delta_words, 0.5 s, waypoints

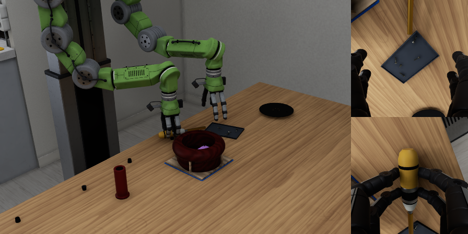R -53 845 1615, 1 100 0, -27 0 96, 22, tips 19 -20 145, 18 18 145, -18 19 145, -18 -19 145. L 124 776 1667, 0 100 0, -28 0 96, 126, tips 19 74 147, 18 -74 147, -18 -74 146, -18 74 147. Base. Camera 883, -2 43 90, 100 4 0

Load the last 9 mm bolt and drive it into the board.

R left 7 up 1 near 2 tipaway 0 close 15t500527487i501461477m501460475r501542474 L right 6 down 8 away 2 tipaway 1 ccw 10 close 26t500485500i500518500m500519500r500482500 B500500500
